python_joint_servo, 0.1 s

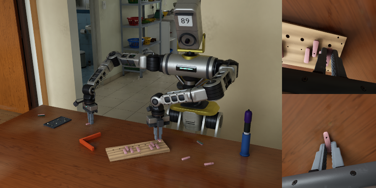R joints 92 101 -120 96 -94 62 24, 263 -556 12, 0 0 -100, -47 -88 0, 12. L joints 86 2 -107 94 -96 73 -44, 355 -63 51, 1 0 -100, -69 73 -1, 12. Torso joints 376. Base. Camera 1764 563 829, -84 -43 -33, -45 89 -2
right.servo_j([1.606, 1.759, -2.101, 1.670, -1.634, 1.078, 0.422])
right.gripper.move(0.012)
left.servo_j([1.501, 0.038, -1.864, 1.634, -1.671, 1.279, -0.765])
left.gripper.move(0.012)
torso.move(0.376)
base.move(0.000, 0.000, 0.000)

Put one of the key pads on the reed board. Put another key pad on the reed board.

right.servo_j([1.606, 1.758, -2.104, 1.669, -1.632, 1.074, 0.422])
right.gripper.move(0.010)
left.servo_j([1.502, 0.039, -1.864, 1.636, -1.671, 1.278, -0.773])
left.gripper.move(0.010)
